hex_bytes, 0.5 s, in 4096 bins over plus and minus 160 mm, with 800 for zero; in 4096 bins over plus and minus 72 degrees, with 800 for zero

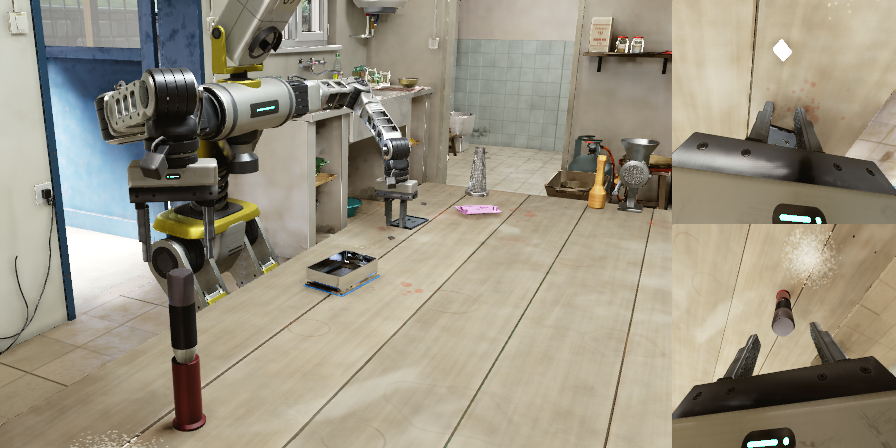R -210 289 839, 0 100 -1, -98 0 -20, 70. L 172 525 1779, 1 100 0, -88 1 47, 30. Base. Camera 553, 0 29 96, 100 -1 0

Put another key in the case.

8008008008008008005E29727A280680280497CBA8800800800
